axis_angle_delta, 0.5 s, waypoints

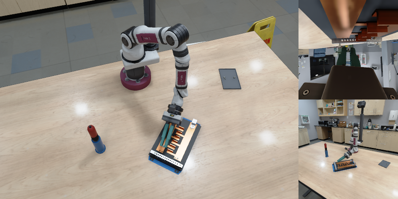R 449 11 59, 71 -55 -44, 66 74 13, 8. Camera 839 -153 972, -57 15 -81, 29 96 -2

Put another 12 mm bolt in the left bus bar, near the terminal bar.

position: 0.1 -1.6 -1.8; rotation: -0.91 0.35 0.22 9.6; gripper: 0.0
